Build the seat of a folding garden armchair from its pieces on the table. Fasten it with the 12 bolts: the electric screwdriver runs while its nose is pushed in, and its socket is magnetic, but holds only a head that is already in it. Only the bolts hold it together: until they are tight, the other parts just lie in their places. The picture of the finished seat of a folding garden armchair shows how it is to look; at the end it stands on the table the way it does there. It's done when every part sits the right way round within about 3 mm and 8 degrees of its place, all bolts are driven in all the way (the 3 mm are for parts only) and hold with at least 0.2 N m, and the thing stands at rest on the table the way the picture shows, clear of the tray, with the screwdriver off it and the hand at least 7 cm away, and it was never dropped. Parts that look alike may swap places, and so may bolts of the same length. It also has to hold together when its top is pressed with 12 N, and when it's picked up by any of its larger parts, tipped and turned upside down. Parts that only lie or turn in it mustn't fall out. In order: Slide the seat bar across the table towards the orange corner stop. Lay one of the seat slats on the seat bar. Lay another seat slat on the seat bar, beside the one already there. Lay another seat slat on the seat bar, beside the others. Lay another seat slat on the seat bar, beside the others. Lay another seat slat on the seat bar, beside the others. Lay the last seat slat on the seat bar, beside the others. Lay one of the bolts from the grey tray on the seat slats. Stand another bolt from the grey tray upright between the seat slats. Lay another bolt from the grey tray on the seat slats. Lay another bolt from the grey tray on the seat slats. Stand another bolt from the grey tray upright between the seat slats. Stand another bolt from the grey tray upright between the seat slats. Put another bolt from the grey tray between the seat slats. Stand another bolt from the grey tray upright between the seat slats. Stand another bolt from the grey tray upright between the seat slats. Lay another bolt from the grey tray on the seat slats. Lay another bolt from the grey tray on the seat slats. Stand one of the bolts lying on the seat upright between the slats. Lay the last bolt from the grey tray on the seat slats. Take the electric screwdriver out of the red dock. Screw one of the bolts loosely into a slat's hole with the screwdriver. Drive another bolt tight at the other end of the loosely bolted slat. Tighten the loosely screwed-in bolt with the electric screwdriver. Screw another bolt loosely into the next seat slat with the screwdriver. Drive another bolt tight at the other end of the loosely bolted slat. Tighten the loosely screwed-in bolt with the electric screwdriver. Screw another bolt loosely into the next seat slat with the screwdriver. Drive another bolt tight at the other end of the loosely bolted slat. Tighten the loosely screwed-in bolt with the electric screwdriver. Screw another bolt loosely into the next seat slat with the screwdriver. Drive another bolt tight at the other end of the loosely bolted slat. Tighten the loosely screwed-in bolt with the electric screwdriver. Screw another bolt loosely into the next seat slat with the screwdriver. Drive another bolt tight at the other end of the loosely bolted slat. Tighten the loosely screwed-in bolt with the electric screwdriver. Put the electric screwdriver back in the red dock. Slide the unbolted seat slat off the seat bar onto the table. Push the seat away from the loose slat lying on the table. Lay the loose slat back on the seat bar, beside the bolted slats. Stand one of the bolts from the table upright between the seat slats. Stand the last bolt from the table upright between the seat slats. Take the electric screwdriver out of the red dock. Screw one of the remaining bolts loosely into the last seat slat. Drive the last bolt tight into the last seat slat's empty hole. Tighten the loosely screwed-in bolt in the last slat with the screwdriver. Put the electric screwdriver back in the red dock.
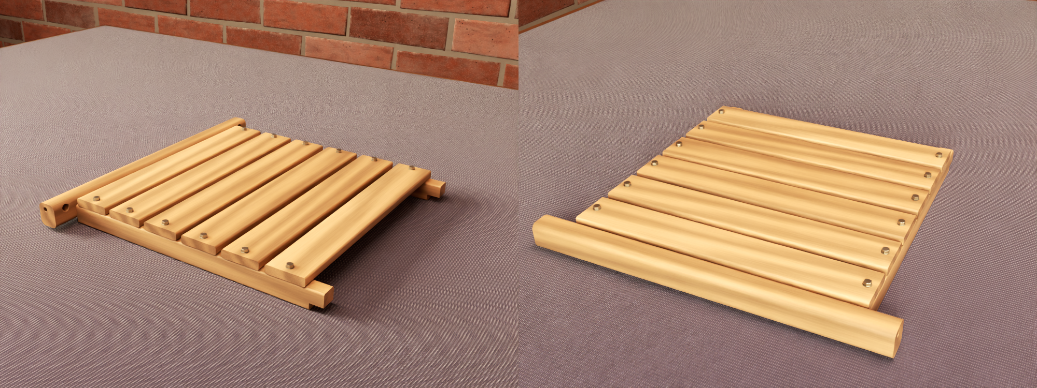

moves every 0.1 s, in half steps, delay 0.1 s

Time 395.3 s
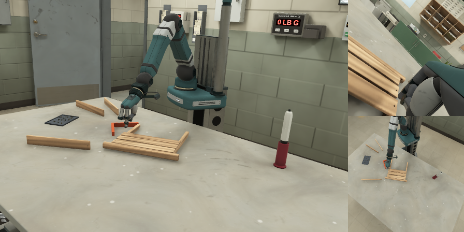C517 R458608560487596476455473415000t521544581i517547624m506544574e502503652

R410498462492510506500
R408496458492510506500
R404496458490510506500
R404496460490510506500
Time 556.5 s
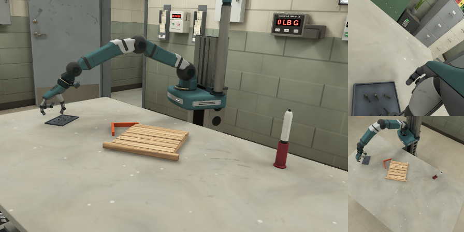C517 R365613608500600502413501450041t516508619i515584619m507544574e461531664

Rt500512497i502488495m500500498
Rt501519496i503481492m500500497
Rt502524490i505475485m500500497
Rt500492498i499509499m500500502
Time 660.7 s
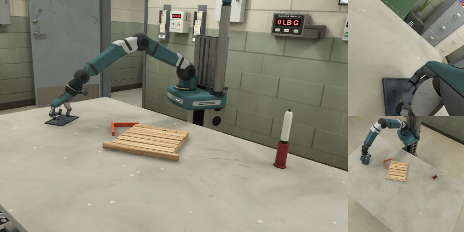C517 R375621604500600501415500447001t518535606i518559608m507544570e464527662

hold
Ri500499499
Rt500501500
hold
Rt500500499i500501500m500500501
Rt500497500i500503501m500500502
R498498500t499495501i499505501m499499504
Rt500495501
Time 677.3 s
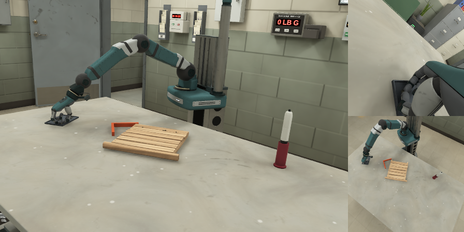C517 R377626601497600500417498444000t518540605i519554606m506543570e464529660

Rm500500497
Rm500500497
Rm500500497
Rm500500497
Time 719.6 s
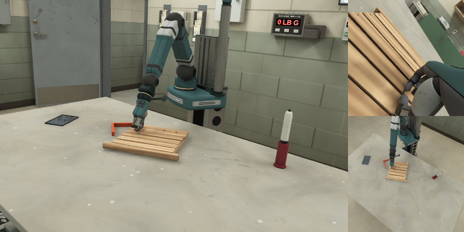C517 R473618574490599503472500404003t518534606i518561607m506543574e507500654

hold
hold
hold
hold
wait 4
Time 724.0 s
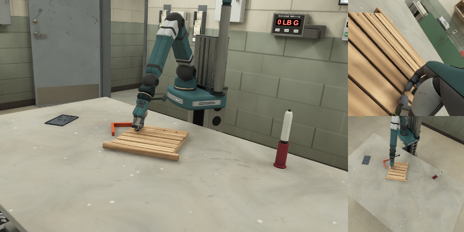C517 R473618574490599503472500404003t518534606i518561607m506543574e507500654

hold
hold
hold
hold
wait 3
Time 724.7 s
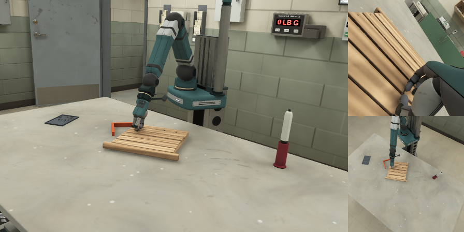C517 R473618574490599503472500404003t518534606i518561607m506543574e507500654

hold
hold
hold
hold
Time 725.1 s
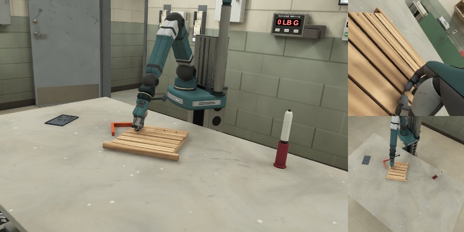C517 R473618574490599503472500404003t518534606i518561607m506543574e507500654

hold
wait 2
R500498500
R500496500
R498494498
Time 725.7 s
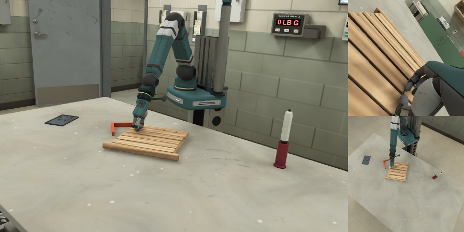C517 R473618574490599503472500404003t518534606i518561607m506543574e507500654

hold
R498498500
R496498502
hold
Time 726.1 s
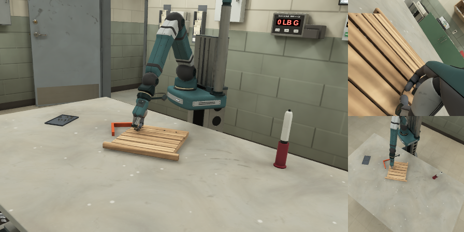C517 R472618574490599503472500404003t518534606i518561607m506543574e507499655

R496500502
R496502502
R494502502
R494500502500502500500
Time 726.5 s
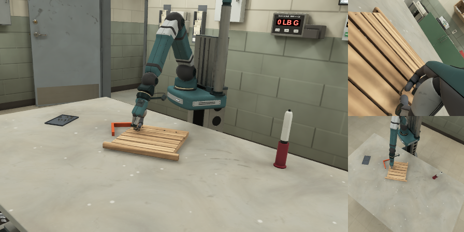C517 R472618574489599503471500404003t518534606i518561607m506543574e507499655

R496500502
R496502502
R496504502
R498504502
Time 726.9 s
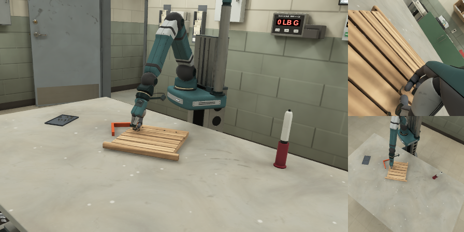C517 R470618575490599503471500404003t518534606i518561607m506543574e506500655

R500504500
R500504500
R500504500
hold
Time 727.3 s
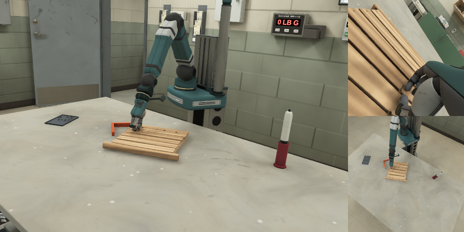C517 R470619575489599503471500404003t518534606i518561607m506543574e506500654

hold
hold
hold
hold
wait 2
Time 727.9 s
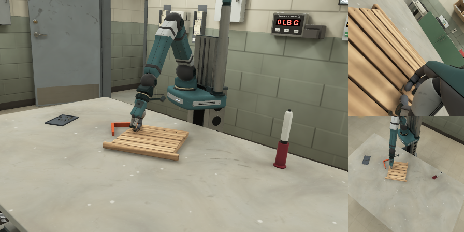C517 R470619575489599503471500404003t518534606i518561607m506543574e506500654

hold
hold
hold
hold
hold
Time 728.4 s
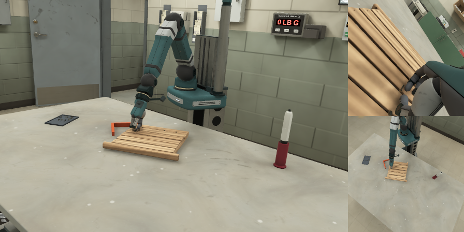C517 R470619575489599503471500404003t518534606i518561607m506543574e506500654

hold
hold
hold
hold
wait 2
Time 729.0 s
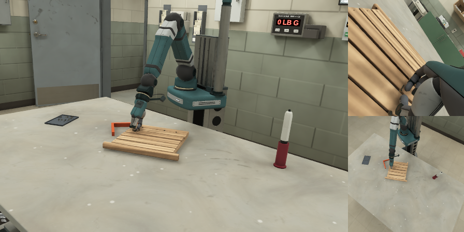C517 R470619575489599503471500404003t518534606i518561607m506543574e506500654

hold
hold
hold
hold
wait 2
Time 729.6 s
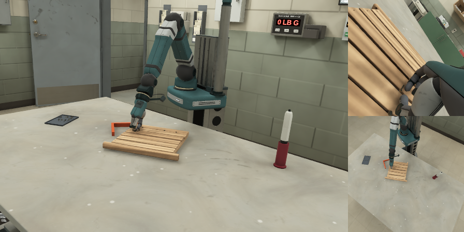C517 R470619575489599503471500404003t518534606i518561607m506543574e506500654

hold
hold
hold
hold
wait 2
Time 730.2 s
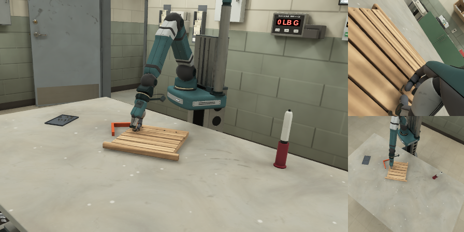C517 R470619575489599503471500404003t518534606i518561607m506543574e506500654

hold
hold
hold
hold
hold
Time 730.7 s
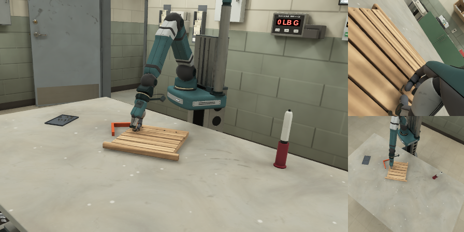C517 R470619575489599503471500404003t518534606i518561607m506543574e506500654

hold
hold
hold
hold
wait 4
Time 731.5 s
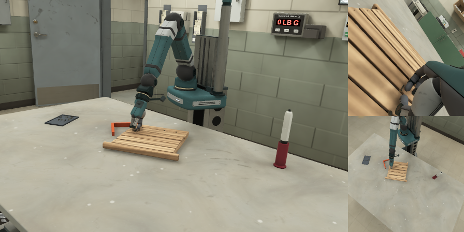C517 R470619575489599503471500404003t518534606i518561607m506543574e506500654

hold
hold
hold
hold
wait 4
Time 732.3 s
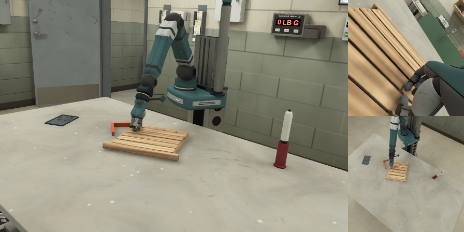C517 R470619575489599503471500404003t518534606i518561607m506543574e506500654

hold
hold
hold
hold
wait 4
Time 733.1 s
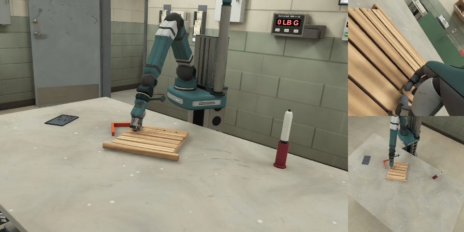C517 R470619575489599503471500404003t518534606i518561607m506543574e506500654

hold
hold
hold
hold
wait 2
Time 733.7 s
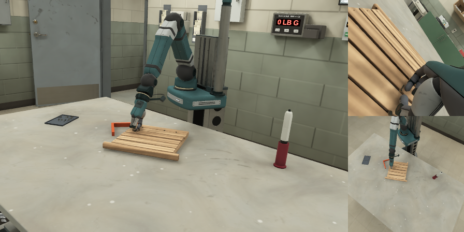C517 R470619575489599503471500404003t518534606i518561607m506543574e506500654

hold
hold
hold
hold
hold
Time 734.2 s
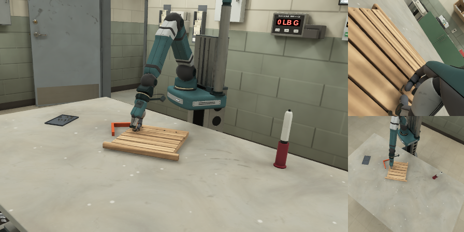C517 R470619575489599503471500404003t518534606i518561607m506543574e506500654

hold
R502498500
hold
hold
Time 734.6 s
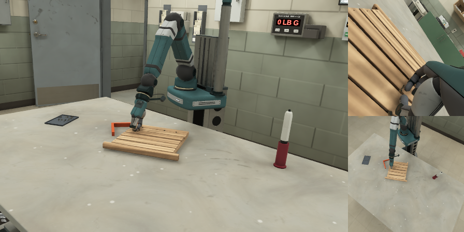C517 R471619575490599503471500404003t518534606i518561607m506543574e506500654

R502500500
R504500500
R504498500
R504500498500498500500
hold
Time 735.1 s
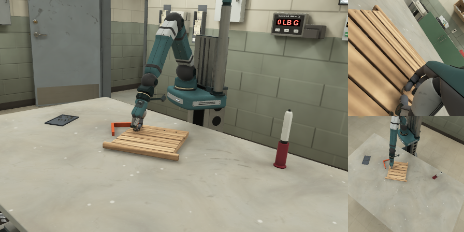C517 R471619575490599503471500404003t518534606i518561607m506543574e506500654

R502500498
R502500500
R502500498
R502500498
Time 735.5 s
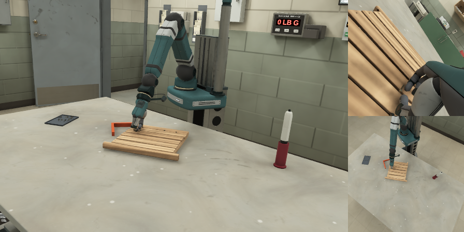C517 R472619574490599503472500404003t518534606i518561607m506543574e506500654

R502500498
R504500500
R504500500
R504500500500498500500
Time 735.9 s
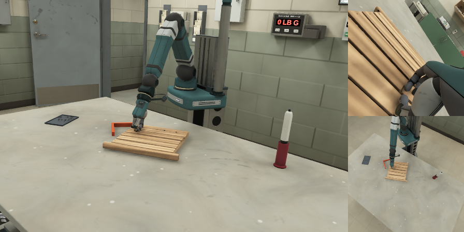C517 R472619574490599503472500404003t518534606i518561607m506543574e507500654

hold
R502500500
R502500500
R504500500
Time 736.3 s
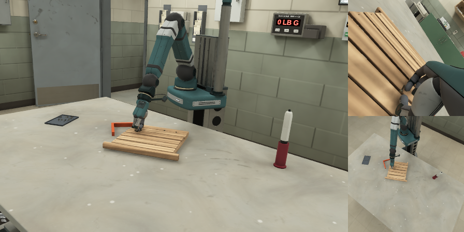C517 R473619574490599503472500404003t518534606i518561607m506543574e507500654

R504500500
hold
R502500498
hold
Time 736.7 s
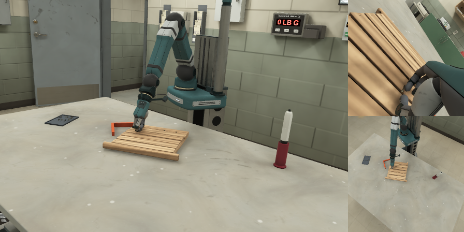C517 R473619574490599503473500404003t518534606i518561607m506543574e507500654

hold
hold
hold
hold
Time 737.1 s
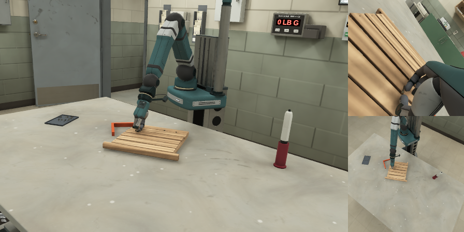C517 R474619573490599503473500404003t518534606i518561607m506543574e507500654

hold
hold
hold
hold
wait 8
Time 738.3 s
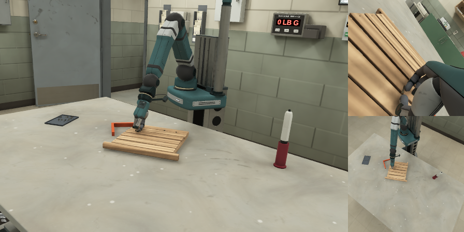C517 R474619574490599503473500404003t518534606i518561607m506543574e507500654

hold
hold
hold
hold
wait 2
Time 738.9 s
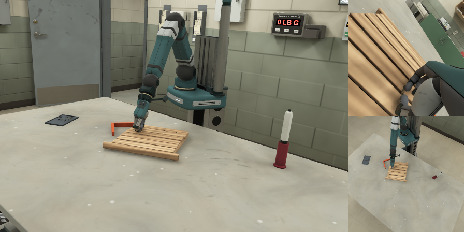C517 R474619574490599503473500404003t518534606i518561607m506543574e507500654

hold
hold
hold
hold
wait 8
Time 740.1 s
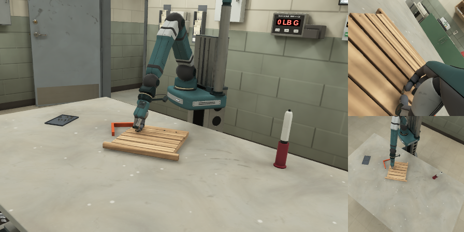C517 R474619574490599503473500404003t518534606i518561607m506543574e507500654

hold
hold
hold
hold
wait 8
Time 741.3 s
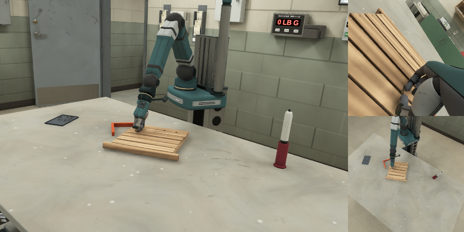C517 R474619574490599503473500404003t518534606i518561607m506543574e507500654

hold
hold
hold
hold
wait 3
